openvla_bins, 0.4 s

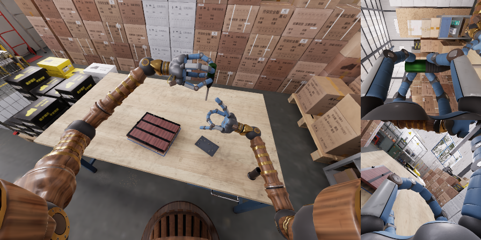R 157 -29 771, -92 -38 7, 34 -73 60, 0, tips 0 -7 162, 134 0 166, 0 8 162, -135 0 167. L 130 -207 571, 98 14 -11, -13 99 10, 42, tips 0 33 177, 32 1 177, -1 -29 177, -30 -1 177. Base. Head 0 50. Camera 835, 0 -64 -77

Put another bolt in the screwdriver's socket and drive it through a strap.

128 128 128 128 128 128 0 128 128 128 128 128 128 128 128 128 128 128 128 128 128 128 128 128 128 36 128 128 128 128 128 128 128 128 128 128 128 128 128 128 128 128 128
